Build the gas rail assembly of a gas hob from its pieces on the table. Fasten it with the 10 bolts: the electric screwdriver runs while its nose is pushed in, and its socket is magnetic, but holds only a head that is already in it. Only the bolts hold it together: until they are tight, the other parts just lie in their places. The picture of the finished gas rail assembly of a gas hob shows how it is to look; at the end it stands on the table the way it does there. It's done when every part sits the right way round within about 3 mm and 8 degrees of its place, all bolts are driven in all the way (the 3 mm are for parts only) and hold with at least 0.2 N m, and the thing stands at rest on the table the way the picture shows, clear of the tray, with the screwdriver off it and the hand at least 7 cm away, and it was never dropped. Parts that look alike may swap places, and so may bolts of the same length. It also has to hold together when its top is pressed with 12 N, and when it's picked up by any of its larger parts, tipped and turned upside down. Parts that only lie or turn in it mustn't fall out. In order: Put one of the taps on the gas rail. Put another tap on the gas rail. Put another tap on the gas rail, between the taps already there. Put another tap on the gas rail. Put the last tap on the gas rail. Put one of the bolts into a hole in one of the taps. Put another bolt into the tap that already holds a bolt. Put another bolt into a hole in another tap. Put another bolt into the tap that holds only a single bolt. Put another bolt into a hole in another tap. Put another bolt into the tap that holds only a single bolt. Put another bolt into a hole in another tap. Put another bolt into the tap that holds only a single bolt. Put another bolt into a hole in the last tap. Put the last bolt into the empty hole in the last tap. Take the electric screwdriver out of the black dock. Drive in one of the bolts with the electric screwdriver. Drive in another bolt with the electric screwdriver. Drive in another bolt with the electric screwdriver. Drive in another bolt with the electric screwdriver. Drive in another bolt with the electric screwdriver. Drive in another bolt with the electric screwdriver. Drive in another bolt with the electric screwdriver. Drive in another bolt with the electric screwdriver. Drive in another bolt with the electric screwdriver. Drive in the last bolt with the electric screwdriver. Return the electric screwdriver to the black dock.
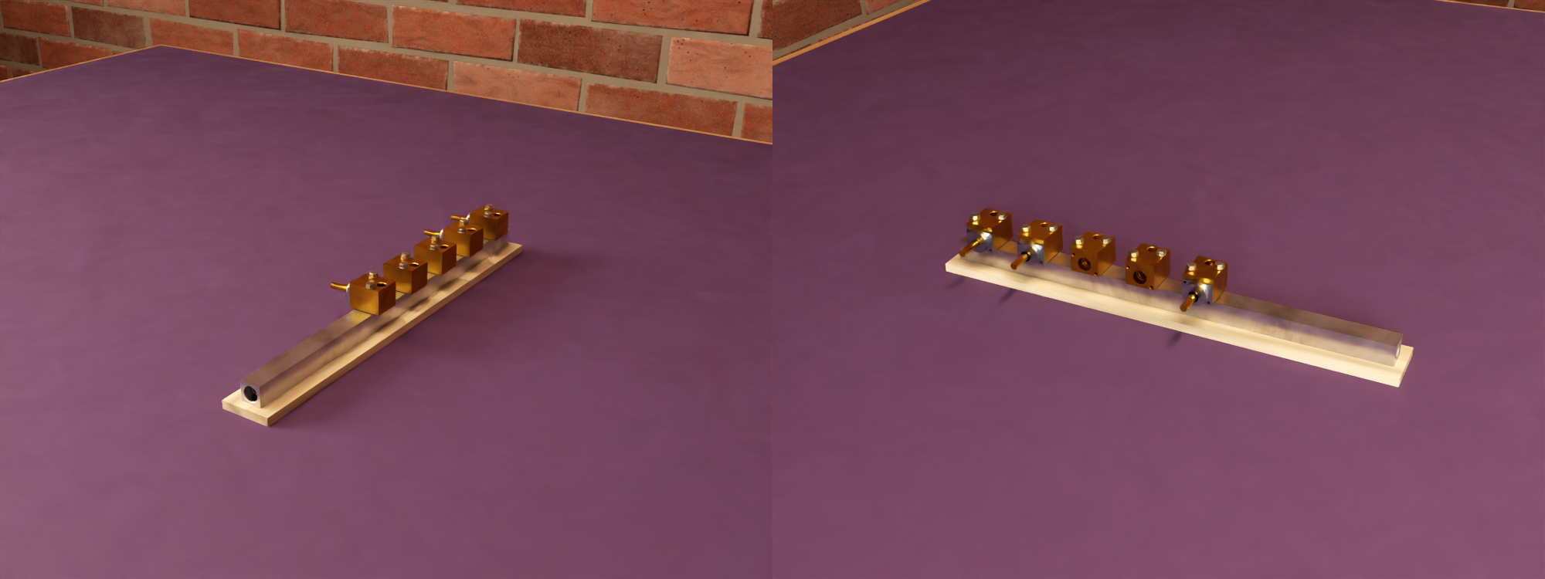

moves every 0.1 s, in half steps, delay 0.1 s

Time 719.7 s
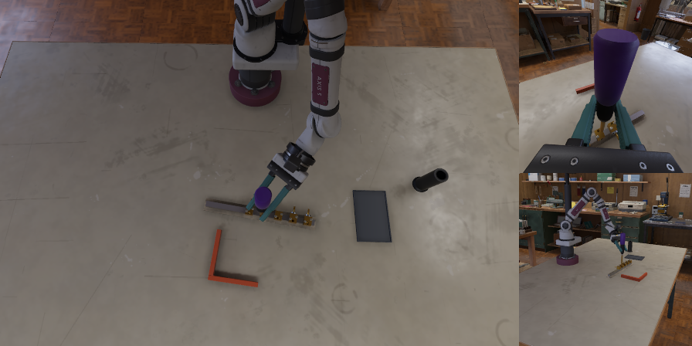C572 R498655278444551434424500565029

R500496500
R500496500
hold
hold
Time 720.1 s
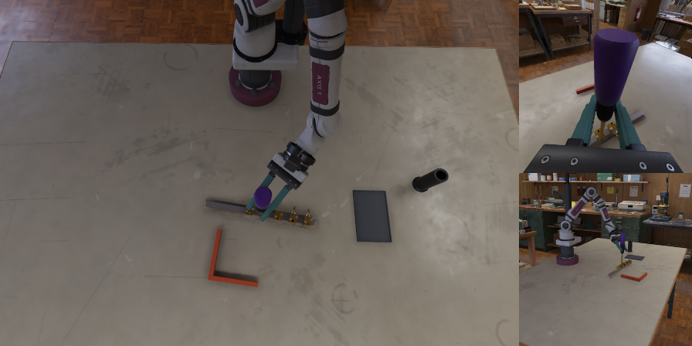C572 R498654278444551434424500565029

hold
hold
hold
hold
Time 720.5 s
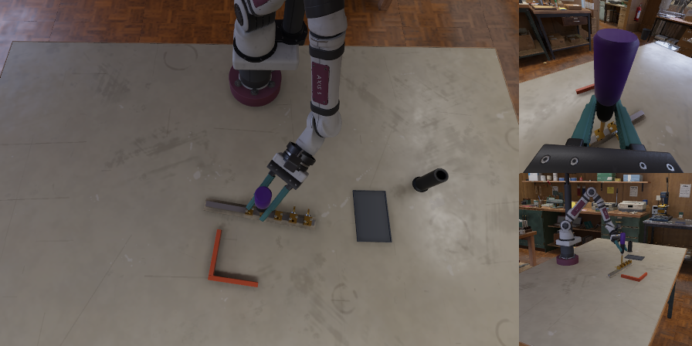C572 R498654278444551434424500565029

hold
hold
hold
hold
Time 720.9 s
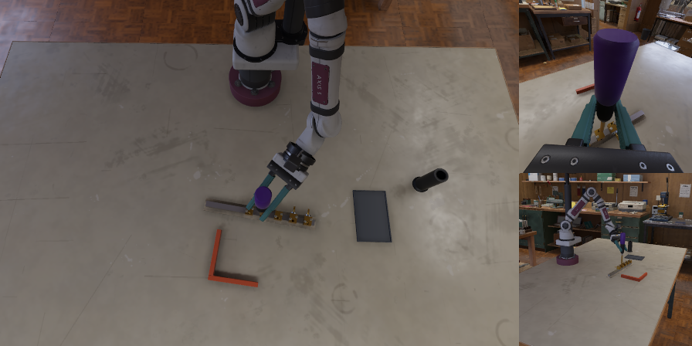C572 R498654278444551434424500565029

hold
hold
hold
hold
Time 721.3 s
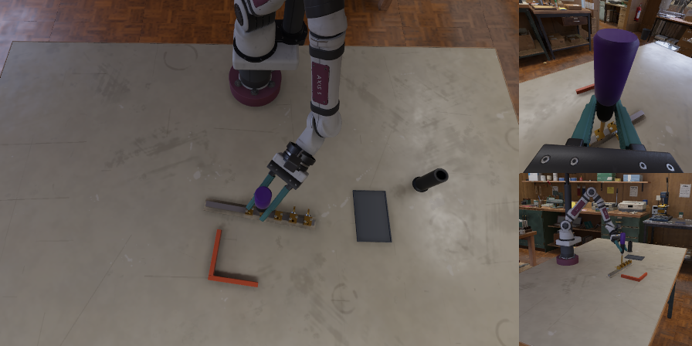C572 R498654278444551434424500565029

hold
R500502500
R500504500
R499508498
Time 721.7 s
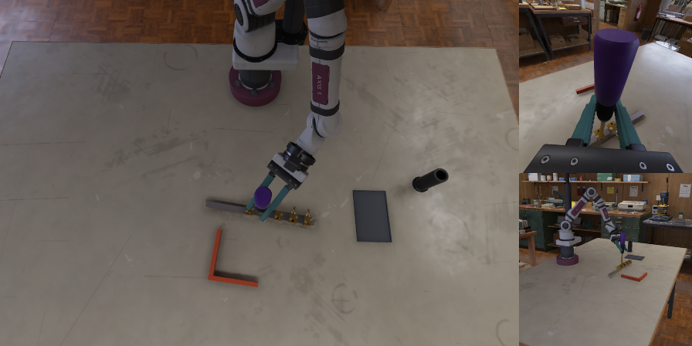C572 R498654278444551434424500565029

R499508498
R500506500
hold
hold
